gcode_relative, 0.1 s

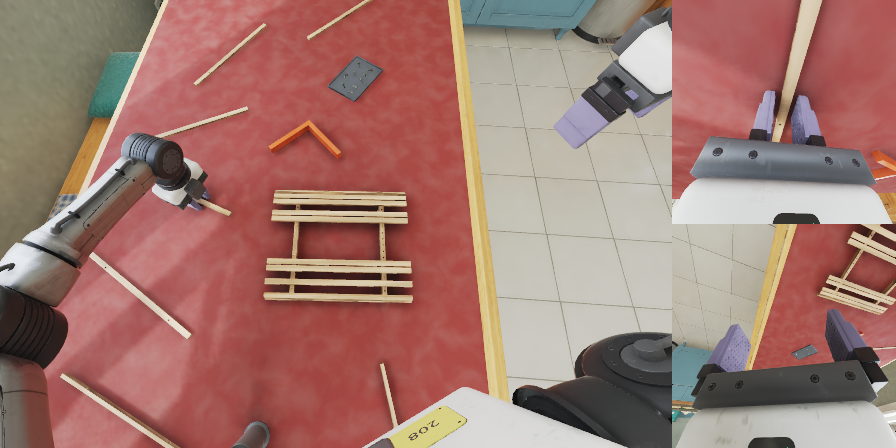R 289 -427 360, 0 0 -100, 0 100 0, 94. L 632 136 15, -1 -1 -100, 62 -78 0, 24. Base. Head -26 69. Camera 210 -25 638, 32 -16 -93, -44 -90 0

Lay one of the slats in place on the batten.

T2 G91 G1 X0.0 Y0.0 Z0.0 A0.0 B0.0 C0.0 S0.1
